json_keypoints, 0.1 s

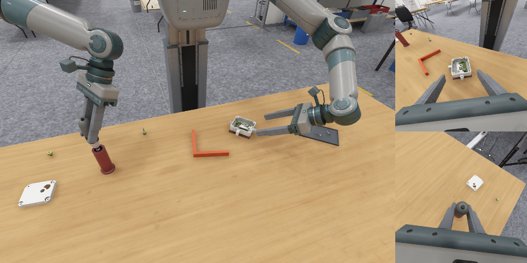R 528 -479 170, 25 -43 -87, -87 -50 0, 33. L 552 120 66, -61 -55 -57, -67 74 -1, 98. Base. Camera 1032 -314 589, -69 23 -69, 32 95 0
{"right": {"points": [498.1, -427.4, 273.7, 551.2, -466.0, 169.8, 505.6, -492.3, 169.6]}, "left": {"points": [625.3, 186.1, 134.1, 512.7, 163.7, 65.4, 591.7, 75.8, 66.3]}, "base": [0.0, 0.0, 0.000]}

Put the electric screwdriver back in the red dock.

{"right": {"points": [497.7, -426.7, 260.4, 536.8, -473.2, 156.4, 519.5, -483.2, 156.3]}, "left": {"points": [625.5, 185.9, 134.3, 512.9, 163.5, 65.6, 591.9, 75.6, 66.4]}}
